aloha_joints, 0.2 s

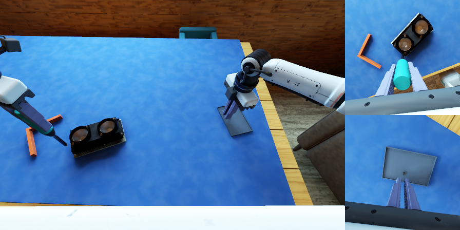R joints 64 36 -80 77 -108 78 113, 525 -225 40, 1 3 -100, -96 -29 -2, 9. L joints 92 78 -94 117 -91 88 22, 380 370 205, -1 0 -100, -29 -96 0, 33. Torso joints 407. Base. Head 0 56. Camera 142 0 604, 56 0 -83, 0 -100 0
[1.611, 1.360, -1.641, 2.037, -1.582, 1.539, 0.379, 0.26, 1.117, 0.636, -1.405, 1.339, -1.882, 1.355, 1.976, 0.07, 0.407, 0.000, 0.000, 0.000, -0.002, 0.977]

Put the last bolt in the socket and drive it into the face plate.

[1.612, 1.360, -1.640, 2.038, -1.581, 1.540, 0.380, 0.00, 1.125, 0.619, -1.413, 1.314, -1.899, 1.379, 2.035, 0.08, 0.407, 0.000, 0.000, 0.000, -0.002, 0.976]
